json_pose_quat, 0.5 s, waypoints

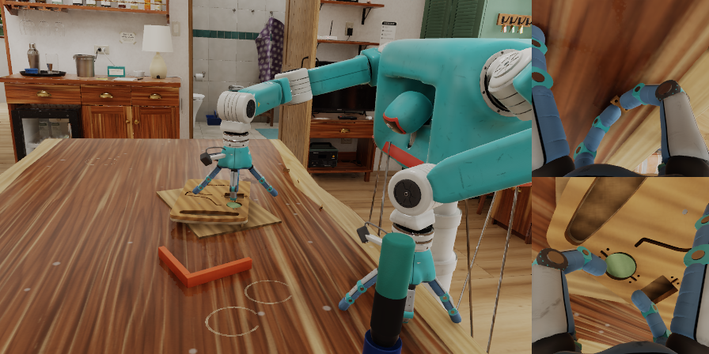R 521 0 813, 0 0 -100, -11 -99 0, 39, tips 0 -26 111, 93 0 112, 0 26 111, -96 0 109. L 277 406 762, 0 0 -100, -24 -97 0, 5, tips 0 9 111, 87 0 115, 0 -9 111, -88 0 115. Base. Camera 577 951 1166, -13 -94 -30, -99 12 5
{"right": {"position": [0.521, 0.000, 0.813], "rotation": [0.001, 0.998, -0.057, 0.000], "gripper": 0.039, "thumb": [0.000, -0.026, 0.111], "index": [0.093, 0.000, 0.112], "middle": [0.000, 0.026, 0.111], "ring": [-0.096, 0.000, 0.109]}, "left": {"position": [0.277, 0.406, 0.762], "rotation": [0.002, 0.993, -0.120, 0.000], "gripper": 0.005, "thumb": [0.000, 0.009, 0.111], "index": [0.087, 0.000, 0.115], "middle": [0.000, -0.009, 0.111], "ring": [-0.088, 0.000, 0.115]}, "base": [0.000, 0.000, 0.000]}

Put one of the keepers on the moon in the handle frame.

{"right": {"position": [0.515, -0.012, 0.815], "rotation": [0.001, 0.998, -0.057, -0.001], "gripper": 0.034, "thumb": [0.000, -0.024, 0.111], "index": [0.095, 0.000, 0.110], "middle": [0.000, 0.022, 0.110]}, "left": {"position": [0.279, 0.403, 0.773], "gripper": 0.000, "thumb": [0.000, 0.006, 0.109], "index": [0.083, 0.000, 0.119], "middle": [0.000, -0.005, 0.108], "ring": [-0.084, 0.000, 0.118]}}
